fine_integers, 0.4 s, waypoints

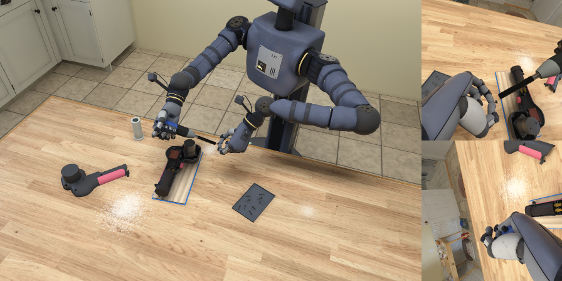R 748 81 296, 59 81 5, 50 -31 -81, 0, tips 37 64 102, 20 39 69, 5 37 69, -9 34 68, -22 32 67. L 554 141 169, 25 -70 -67, -76 -57 31, 0, tips 18 -40 106, 19 -52 107, 6 -45 62, -10 -43 56, -22 -42 51. Base. Camera 1151 725 1016, -49 -52 -70, -73 69 0
74756,8082,29564,-16045,56,-9915,0,3668,6436,10202,2013,3887,6886,540,3716,6913,-940,3370,6808,-2231,3172,6718,55425,14099,16909,22380,-9296,7308,0,1815,-3962,10567,1919,-5179,10722,630,-4511,6234,-1006,-4335,5556,-2169,-4215,5073,0,0,0

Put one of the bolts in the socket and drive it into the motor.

74710,8080,29645,-16107,105,-9849,0,3347,7367,9625,2045,4465,5145,531,4419,5116,-1014,3971,4672,-2168,3869,4537,56071,14429,17238,22381,-9300,7316,0,1997,-4971,10060,2216,-3984,9732,628,-4435,6302,-1023,-4366,5535,-2105,-4135,5150,-16,0,-3
